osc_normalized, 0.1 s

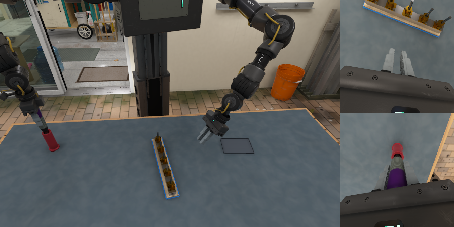R 180 -593 179, 0 0 -100, -100 2 0, 31. L 480 37 116, 0 -57 -82, -100 0 0, 15. Camera 1005 -326 777, -71 29 -64, 37 93 1

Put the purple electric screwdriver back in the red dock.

[-0.003, 0.004, -0.022, 0.000, 0.000, 0.000, 0.99, 0.000, 0.000, 0.000, 0.000, 0.000, 0.000, 0.72]
